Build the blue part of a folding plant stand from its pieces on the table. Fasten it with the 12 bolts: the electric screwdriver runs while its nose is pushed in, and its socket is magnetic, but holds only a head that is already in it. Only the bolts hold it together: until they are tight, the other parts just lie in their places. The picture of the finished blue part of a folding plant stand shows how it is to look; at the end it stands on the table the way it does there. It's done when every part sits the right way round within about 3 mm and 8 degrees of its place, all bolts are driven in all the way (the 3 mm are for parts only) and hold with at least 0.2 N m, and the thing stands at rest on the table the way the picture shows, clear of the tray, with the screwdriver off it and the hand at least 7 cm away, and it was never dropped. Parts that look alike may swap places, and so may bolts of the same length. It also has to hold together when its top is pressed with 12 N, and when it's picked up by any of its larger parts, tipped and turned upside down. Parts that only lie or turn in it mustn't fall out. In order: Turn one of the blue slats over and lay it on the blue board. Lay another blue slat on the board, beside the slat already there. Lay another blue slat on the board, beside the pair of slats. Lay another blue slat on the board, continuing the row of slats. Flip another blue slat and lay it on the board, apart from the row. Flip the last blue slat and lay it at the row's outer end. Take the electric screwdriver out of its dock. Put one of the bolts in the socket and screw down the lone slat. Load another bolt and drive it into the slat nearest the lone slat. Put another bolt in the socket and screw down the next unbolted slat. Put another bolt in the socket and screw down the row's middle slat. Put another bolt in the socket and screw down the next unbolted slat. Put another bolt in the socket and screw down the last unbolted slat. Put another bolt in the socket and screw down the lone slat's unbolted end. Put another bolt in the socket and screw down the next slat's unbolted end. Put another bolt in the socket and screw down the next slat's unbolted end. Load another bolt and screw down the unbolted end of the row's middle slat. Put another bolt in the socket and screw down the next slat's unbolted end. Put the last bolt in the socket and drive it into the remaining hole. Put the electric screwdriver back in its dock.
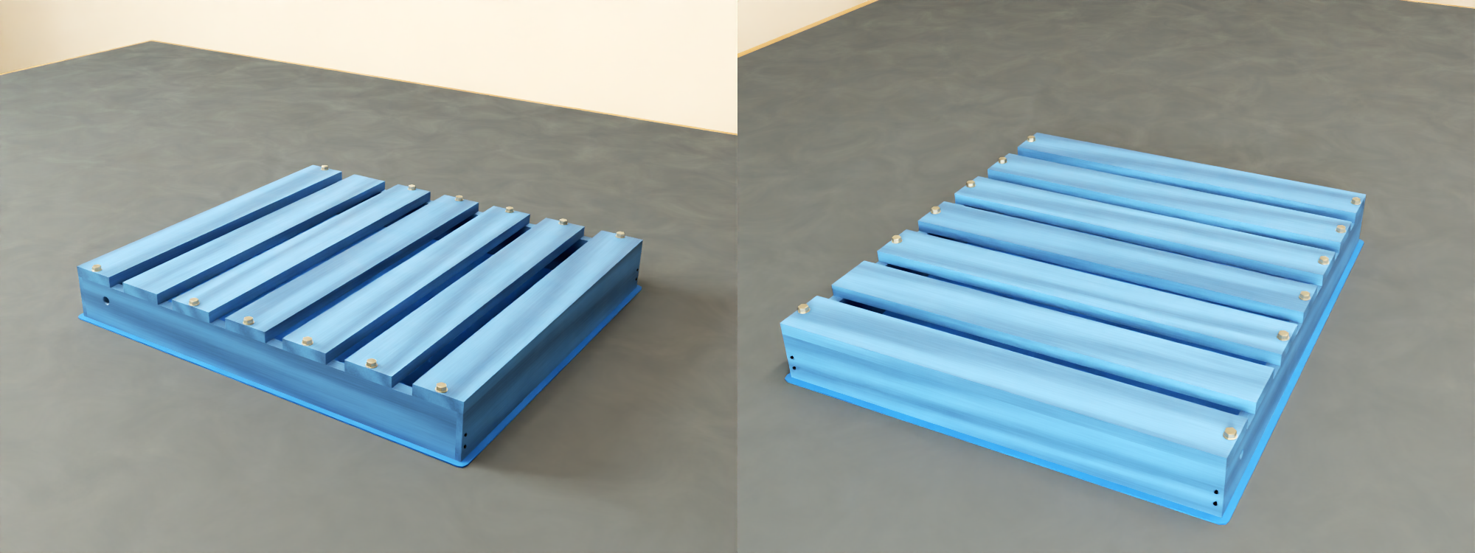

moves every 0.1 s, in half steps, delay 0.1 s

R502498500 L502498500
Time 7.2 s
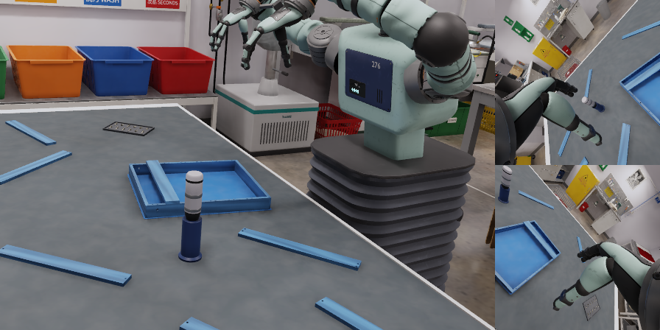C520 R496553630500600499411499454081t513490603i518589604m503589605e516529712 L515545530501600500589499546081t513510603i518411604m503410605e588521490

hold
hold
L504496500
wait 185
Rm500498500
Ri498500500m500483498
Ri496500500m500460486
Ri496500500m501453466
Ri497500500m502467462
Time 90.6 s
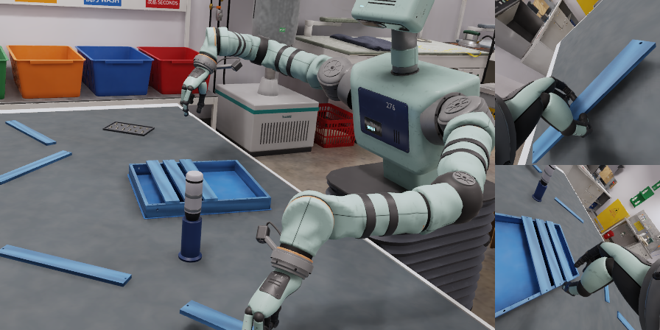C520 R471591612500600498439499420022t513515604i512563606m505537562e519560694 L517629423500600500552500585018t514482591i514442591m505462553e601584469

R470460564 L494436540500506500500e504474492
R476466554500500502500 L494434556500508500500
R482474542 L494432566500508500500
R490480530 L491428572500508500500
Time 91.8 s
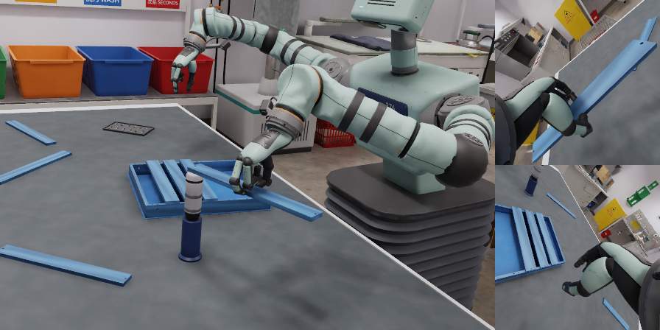C520 R464583625500600498439499421022t513515604i512563606m505537562e525553698 L510586468499600499568502573017t514482591i514442591m505462553e597566469

L487468588500510502500
L487482594500512502500t500494498
L487490598500512500500
L485494600500512500500
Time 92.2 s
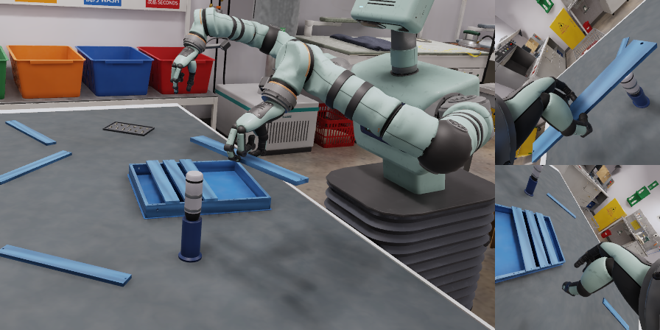C520 R464583625500600498439499421022t513515604i512563606m505537562e525553698 L507582489498600498574503567017t514482591i514442591m505462553e590562473

L485496600500514502500
L487496598502514502500
L487496596502512500500
L487498598500512500500
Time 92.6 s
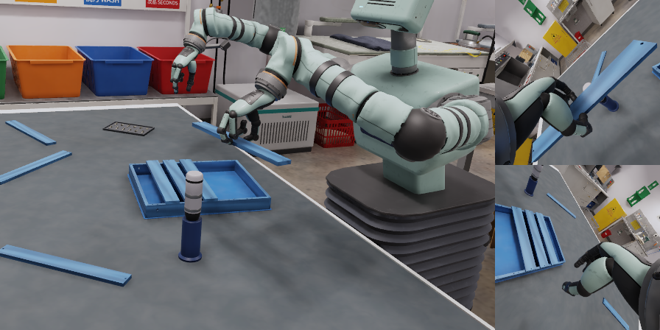C520 R464583625500600498439499421022t513515604i512563606m505537562e525553698 L503582511497600498580503560017t514482591i514442591m505462553e580560480

L487500598500512502500
L487502596500512502500
L489510592500512502500
L489524588500512502500t499494498
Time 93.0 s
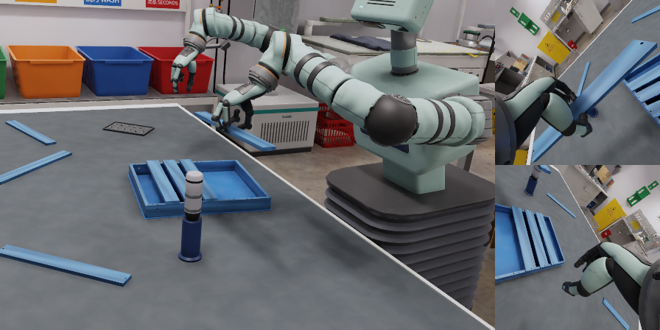C520 R464583626500600498439499421022t513515604i512563606m505537562e525553698 L499584535496600498586505551017t514482591i514442591m505462553e570558490

L489538582500512500500
L491552578502510500500e464542546
L491560576502510502500
L489562576500510502500
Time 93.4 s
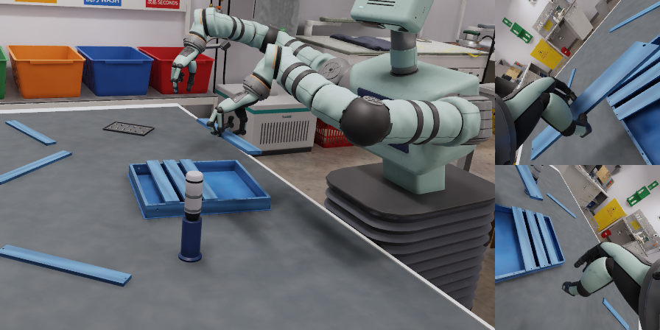C520 R464583626500600498439499421022t513515604i512563606m505537562e525553698 L496595551496600498589504545017t513482591i514442591m505462553e562565500

L489560576500510502500
L489560578500510502500t501494498
L491562576500510502500
L489560574500510502500
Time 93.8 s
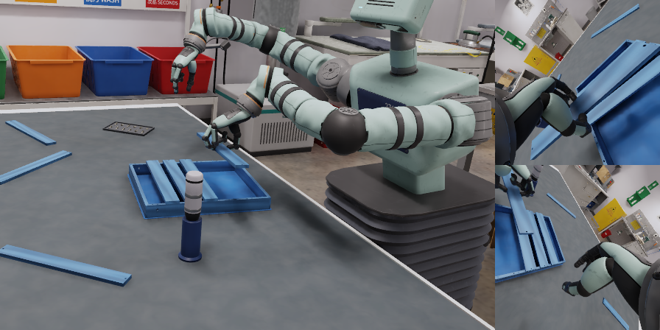C520 R464583626500600498439499421022t513515604i512563606m505537562e525553698 L493610568495600497592505538017t514481591i514442591m505462553e556573513

L492558568500508502500
L494556558502508502500
L496550542502506502500
L500542524500504502500
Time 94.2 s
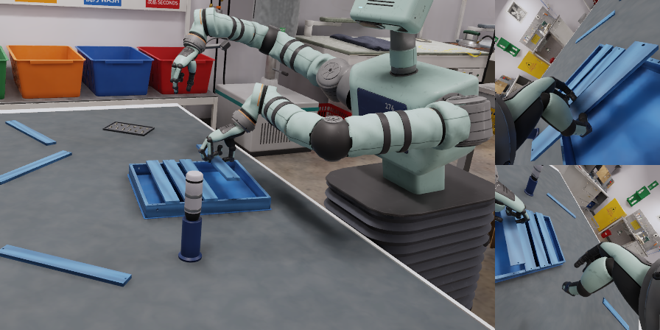C520 R464583626500600498439499421022t513515604i512563606m505537562e525553698 L491623581495600498594505533017t514481591i514442591m505462553e555581524

L502530510
L504518502
L504508500
hold
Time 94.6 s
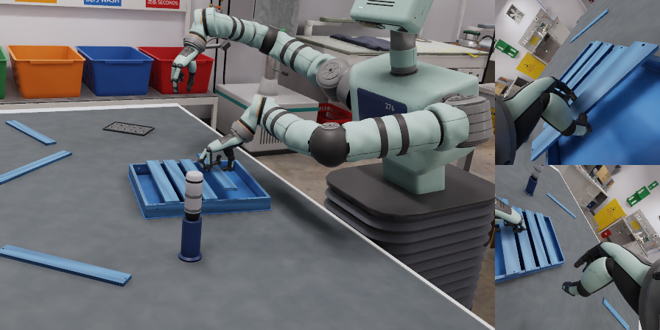C520 R464583625500600498439498421022t513515604i512563606m505537562e525553698 L491628583494600498594506532017t514481591i514442591m505462553e555584526

L502496498
L502496498
hold
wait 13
L502502498502500502500
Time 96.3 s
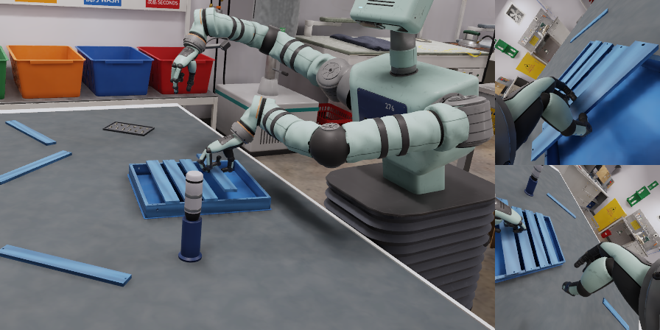C520 R464583626500600498439498421022t513515604i512563606m505537562e525553698 L491628583494600498594506532017t514481591i514442591m505462553e555584526

L502506498504500502500
L502510498504500502500
L502512498
L502510498
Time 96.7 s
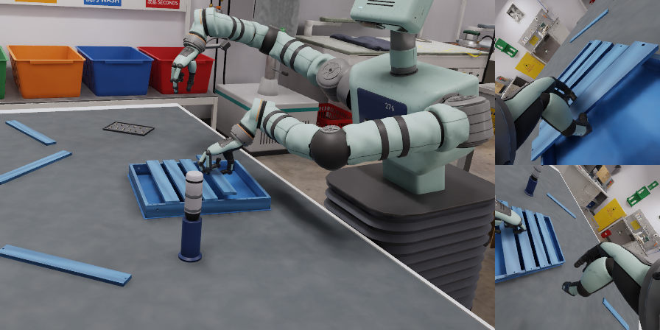C520 R464583626500600498439498421022t513515604i512563606m505537562e525553698 L491630583493600500594507533017t514481591i514442591m505462553e555586525

L502506500
L502502500
L504500500
Lt500495498
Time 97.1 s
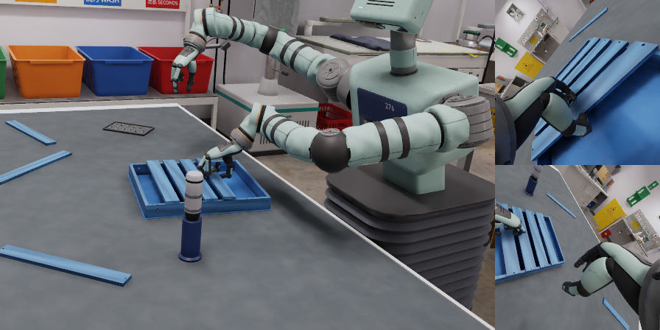C520 R464583626500600498439498421022t513515604i512563606m505537562e525553698 L491632583493600500594507533017t514481591i514442591m505462553e556587525

L502498498
L502498498
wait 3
Lt500496498i501505498
Lt500499500i500502500
Lt500501500i500499500
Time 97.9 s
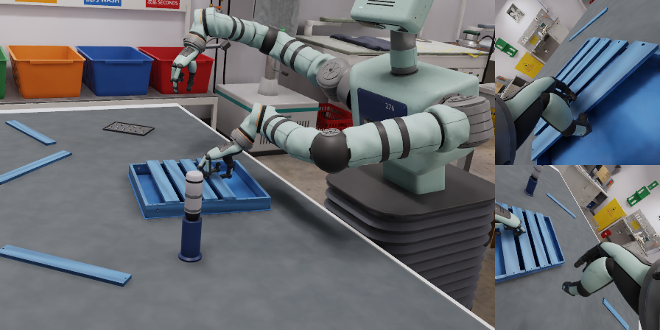C520 R464583626500600498439498421022t513515604i512563606m505537562e525554698 L491632583493600500594507533017t514481591i514442591m505462553e556587525

Lt500502500i500498500
Lt500503500i500497500
Lt499503500i499497500
Lt499501500i499497500m500501504
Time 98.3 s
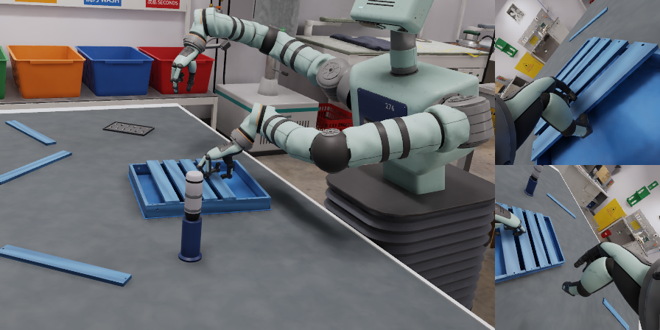C520 R464583626500600498439498421022t513515604i513563606m505537562e525554698 L491632583493600500594507533020t514484591i514440591m505462553e556587525

Lm500500505
Lm500501504
Lm500500502
Lt501500500i500498500
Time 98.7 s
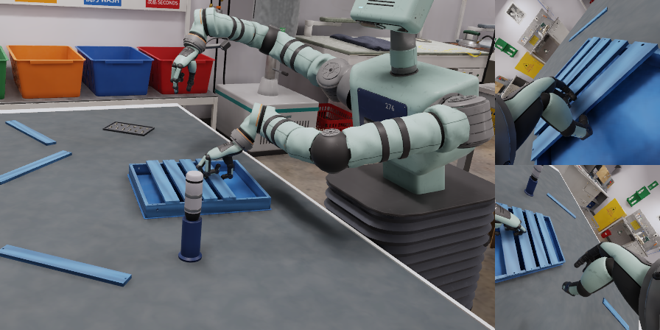C520 R464583626500600498439498421022t513515604i512563606m505537562e525553698 L491632583493600500594507533022t513484591i514438591m505463558e556587525

Lm500500501
L502496500
L502492500i500498501
L502488498
L504484498i500500501
L504478500i500501500m500500502
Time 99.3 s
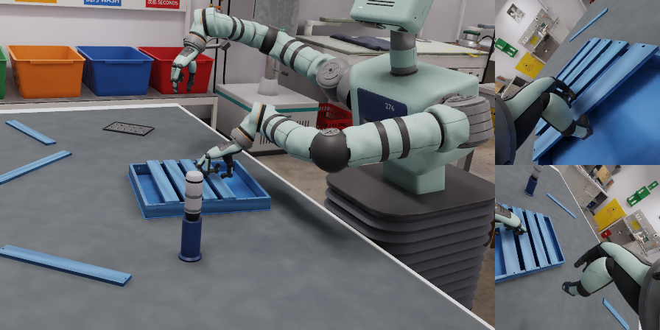C520 R464583626500600498439498421022t513515604i512563606m505537562e525553698 L491631582493600500594507533023t514484591i514436592m505463559e556586525

L504470500m500500503
L504466500
L502478500m500500502
hold
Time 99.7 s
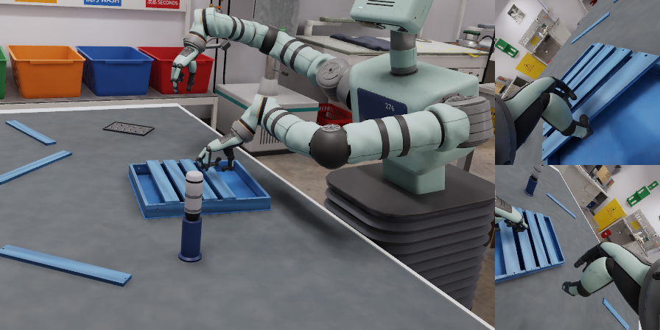C520 R464583626500600498439498421022t513515604i512563606m505537562e525553698 L491626583493600500594507533022t514484591i514437592m505463561e555583525

hold
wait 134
L504496498
R504496488 L506492490
R504498474 L510486476
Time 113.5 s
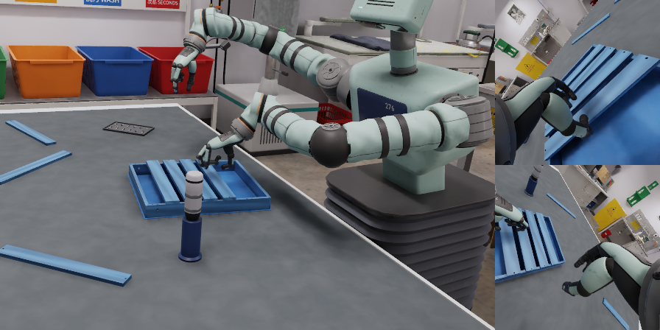C520 R464583625500600498439498421022t513515604i512563606m505537562e524554697 L491625582493600500594507533022t514484591i514437592m505463562e555583524

R504498452 L518480456500504500500
R507496430 L524474436500506498500
R509496412 L529466420500506498500e525482422
R511498402 L531460410500506498500
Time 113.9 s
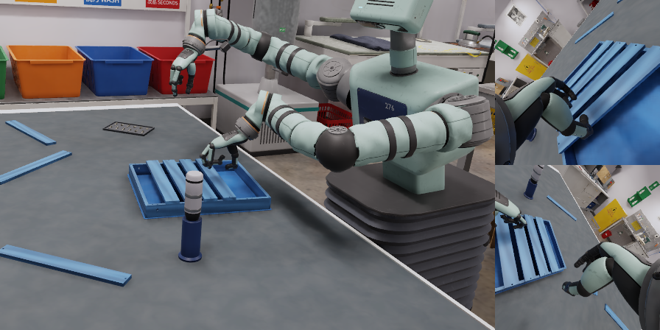C520 R464584610500600499439499421022t513515604i512563606m505537562e515561688 L495620569493600500595507529022t514484591i514437592m505463562e559581509

R511496408 L531460408500508496500
R509496420 L531460408500508496500
R504496440 L529460408500506496500
R504496462 L529460408498506496500
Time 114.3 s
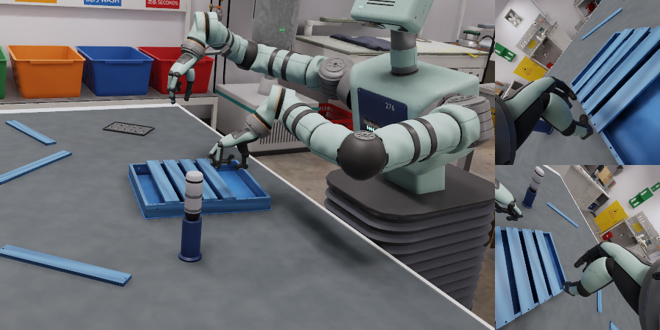C520 R466583594500600499439499420022t513515604i512563606m505537562e506565675 L501613551494600501597505524022t514484591i514437592m505463562e569577491

R504496482 L531460408498508498500
L533460406500508498500
L531460406500508496500
L529460406500506496500
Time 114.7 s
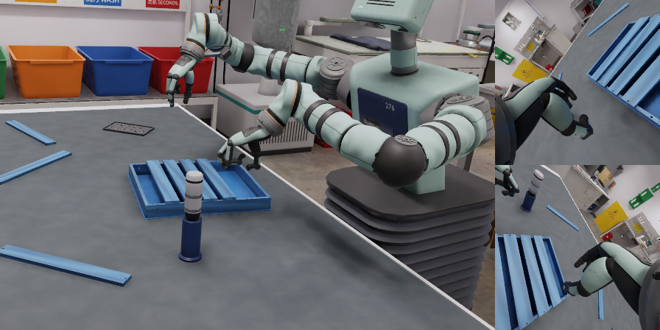C520 R466583590500600498439499421022t513515604i512563606m505537562e505565673 L507604530496600501598504518022t514484591i514437592m505463562e584573477

L529460406500506498500
L531460408498508498500
L531460410498508496500
L529460410500506496500
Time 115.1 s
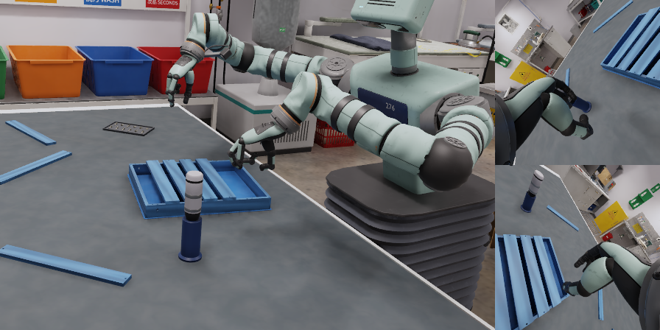C520 R466583590500600498439498421022t513515604i512563606m505537562e505565673 L513596510498600500599502513022t514484591i514437592m505463562e599569468

L529460410500506498500
L529460410500506498500
L527462418500506498500
L525468428498506498500
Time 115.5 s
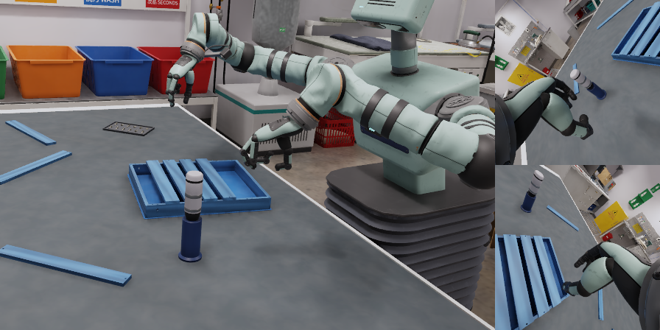C520 R466583590500600498439498421022t513515604i512563606m505537562e505565673 L520588490500600501600500508022t514484591i514437592m505463562e611565464

L518476448498504498500
L510484468
L506490486500500500500
hold
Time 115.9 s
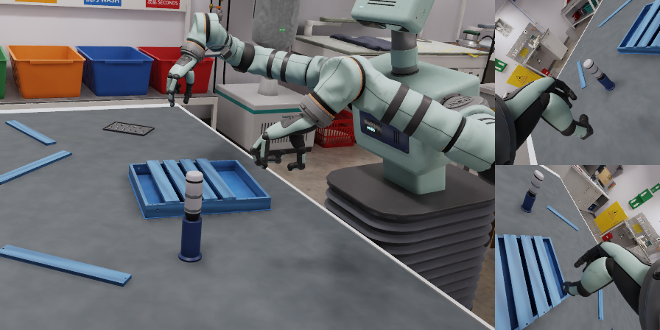C520 R466583590500600498439498421022t513515604i512563606m505537562e505565673 L523584479500600500600499505022t514484591i514437592m505463562e615563463

L502496500
hold
hold
B503504500
B511514500
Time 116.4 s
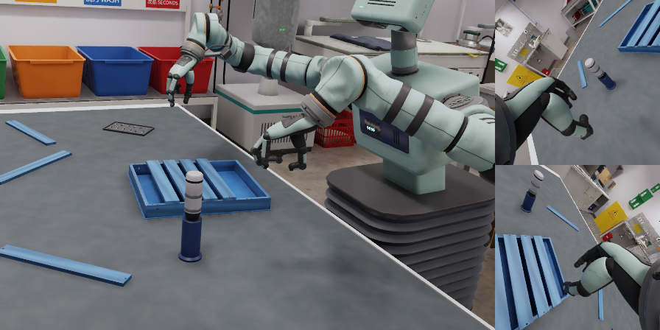C520 R466583590500600498439498421022t513515604i512563606m505537562e505565672 L523583479500600500600500505022t514484591i514437592m505463562e615563463

B520526500
B527535500
B531539500
B531538500
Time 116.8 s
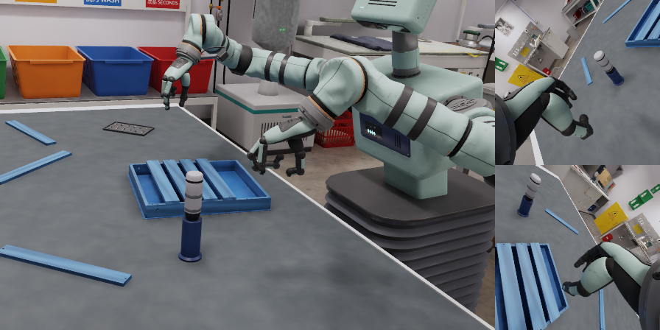C520 R463584574500600498439499420022t513515604i512563606m505537562e501565654 L520584463501600501600499505022t514484591i514437592m505463562e611564445

B526533500
B518523500
B508510500
hold
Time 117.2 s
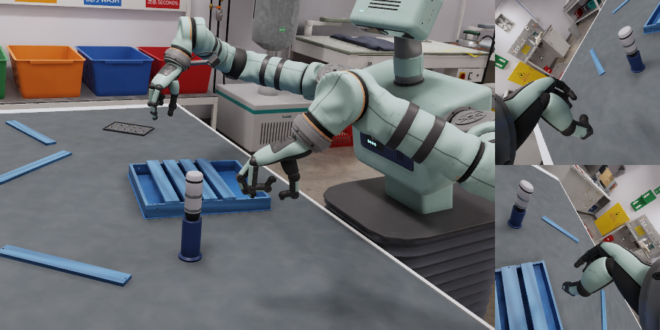C520 R460583558500600499439499421022t513515604i512563606m505537562e499565642 L517584446500600501600500505022t514484591i514437592m505463562e609563432

hold
hold
hold
hold
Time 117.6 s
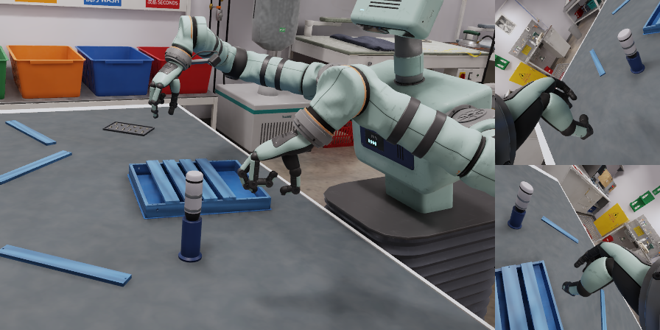C520 R460583560500600498439498421022t513515604i512563606m505537562e499565642 L517583448500600500600500505022t514484591i514437592m505463562e609563432

L502498500
hold
hold
hold
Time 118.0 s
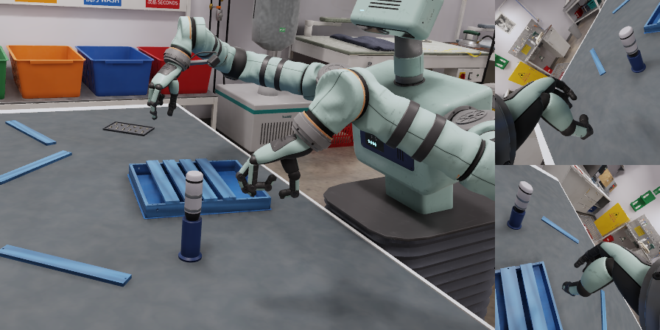C520 R460583559500600498439498421022t513515604i512563606m505537562e499565642 L517583448500600500600500505022t514484591i514437592m505463562e609563432

hold
hold
hold
hold
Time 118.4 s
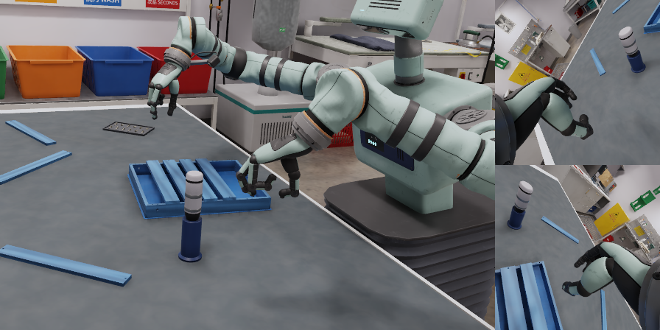C520 R460583559500600498439498421022t513515604i512563606m505537562e499565642 L517584448500600500600500505022t514484591i514437592m505463562e609563432

hold
R502504500 L502502500
R500520500 L500520500e492520496
R498538500502500498500 L498538500500500498500e488538492
R496550498 L496552498e486554488
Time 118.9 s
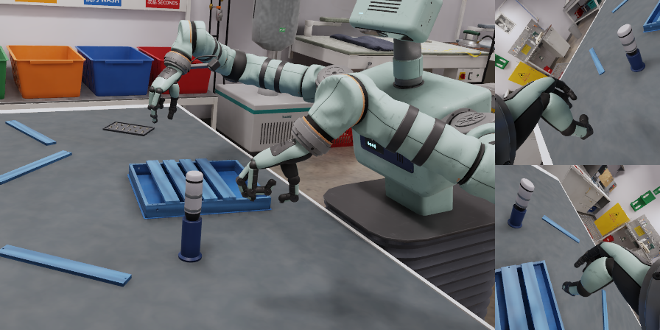C520 R460589559500600499439500421022t513515604i512563606m505537562e498570642 L517589448501600500600499505022t514484591i514437592m505463562e608568431

R498552498e484548504 L498554498e490560486
R502556502e484554506 L502554502502500500500e490566484
R504550504e482560504 L506550502e488564482
R506542502e480556500 L506542502e488558484
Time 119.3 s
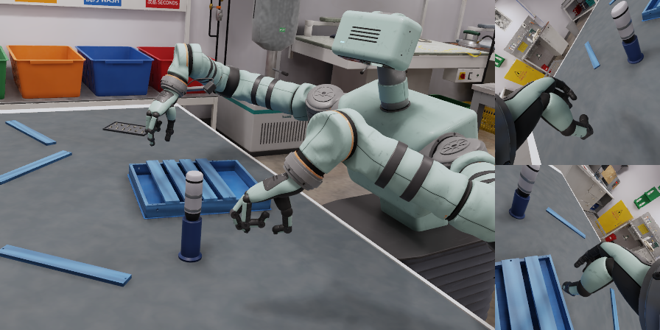C520 R459602559500600499439500421022t513515604i512563606m505537562e495582643 L516602448502600501600498505022t514484591i514437592m505463562e607581428

R504528502e482544500 L504530502e490546486
R504512504498500500500 L504512502498500502500e492530490
R506494504498500502500e494510502 L506494504
L506488504e496502498
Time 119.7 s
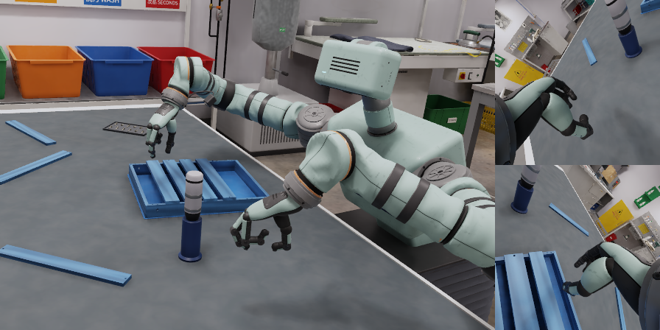C520 R460607559500600499439499421022t513515604i512563606m505537562e493588644 L517607448501600500600499505022t514484591i514437592m505463562e606588426

hold
L504498502
hold
hold
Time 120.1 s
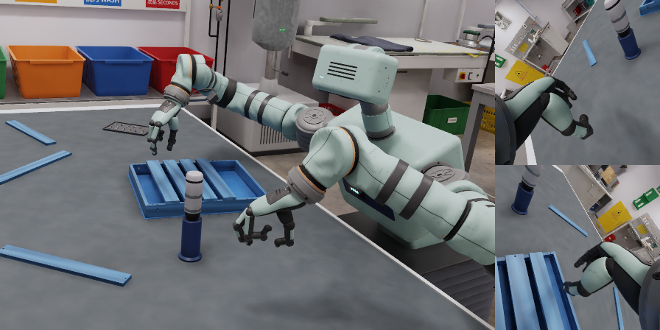C520 R460606559499600498439498421022t513515604i512563606m505537562e494587644 L517606448501600500600499505022t514484591i514437592m505463562e607587426

hold
hold
R504496502
hold
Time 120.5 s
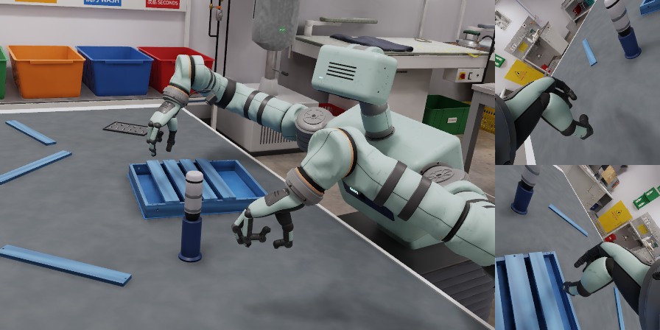C520 R460606559500600498439498421022t513515604i512563606m505537562e494587644 L517606448501600500600499505022t514484591i514437592m505463562e607587426

hold
hold
hold
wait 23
Le498496500
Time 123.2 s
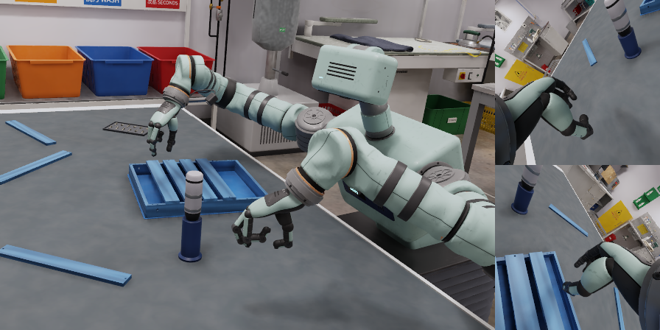C520 R460606559500600498439499421022t513515604i512563606m505537562e494587644 L517606448501600500600499505022t514484591i514437592m505463562e607587426

Le506478504
Re498502496 Le510468506
Le510462506
Le504474506
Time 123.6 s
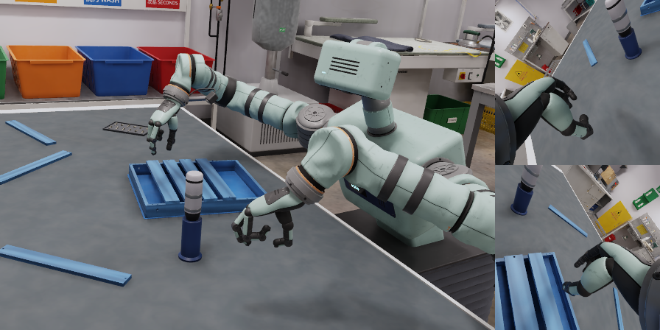C520 R460606559500600498439498421022t513515604i512563606m505537562e494587644 L517606448501600500600499505022t514484591i514437592m505463562e610581427

Re494508494 Le506470508
Le504474508
Re490514494
L500490500500500502500e500492502
